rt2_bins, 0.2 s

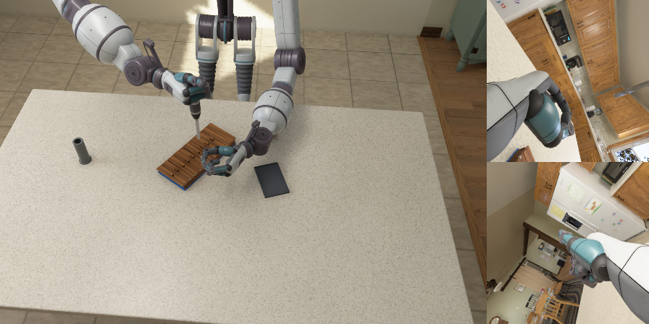R 733 70 508, -21 98 3, 98 21 -4, 0, tips 85 117 98, 32 44 79, 7 42 72. L 749 -3 180, 14 -97 17, -99 -13 7, 0, tips 24 -49 133, 28 -64 135, 9 -54 86. Base. Camera 1721 210 1376, -63 -4 -77, -8 100 1

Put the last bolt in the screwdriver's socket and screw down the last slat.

0 128 128 128 128 128 128 255 128 128 128 128 128 128 128 128 128 128 128 128 128 128 128 255 128 128 128 128 128 128 128 128 128 128 128 128
